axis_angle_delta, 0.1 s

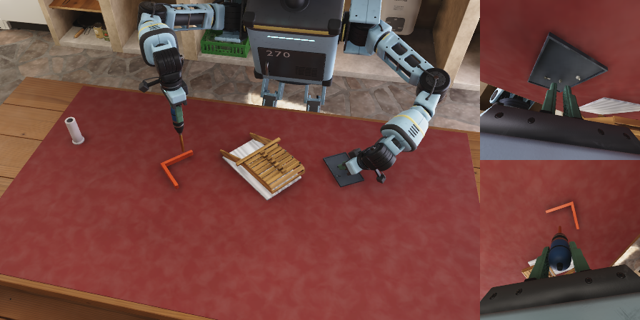R 566 -313 294, 0 0 -100, -77 -64 0, 36. L 448 254 37, -42 -48 -77, 76 -65 0, 14. Base. Camera 1561 153 1241, -65 -17 -74, -22 97 -3

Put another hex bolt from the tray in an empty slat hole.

right position: 0.0 0.0 0.1; gripper: 2.6
left position: -0.5 -0.7 -1.1; rotation: -0.06 -0.32 0.95 0.2
